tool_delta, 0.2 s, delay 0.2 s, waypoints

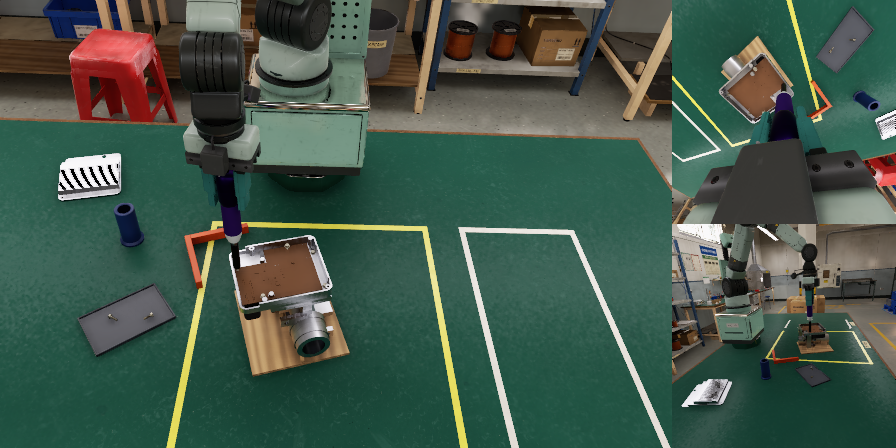R -135 579 647, 1 100 0, -99 1 17, 35. Camera 869, 3 70 72, 100 -5 0

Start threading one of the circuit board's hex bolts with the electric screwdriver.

R500499505500499500492
